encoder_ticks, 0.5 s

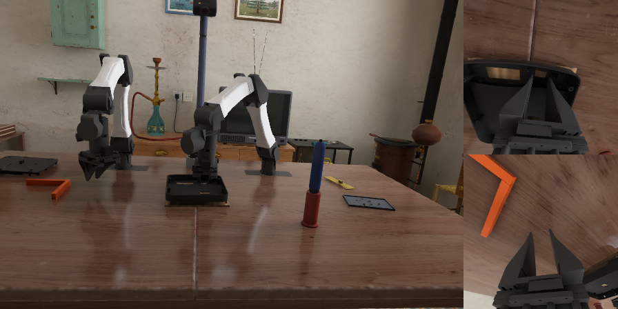R joints -1 8 113 59 89 -52, 328 -339 47, 0 1 -100, -78 63 1, 31. L joints 44 31 89 65 83 42, 271 25 27, -15 -2 -99, 4 100 -3, 28. Camera 1360 -9 386, -97 11 -23, 10 99 7
2033,2135,3339,2719,3064,1453,31,2553,2398,3061,2792,2993,2523,28

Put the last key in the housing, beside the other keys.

2033,2135,3339,2720,3064,1452,31,2552,2398,3061,2803,2993,2523,26
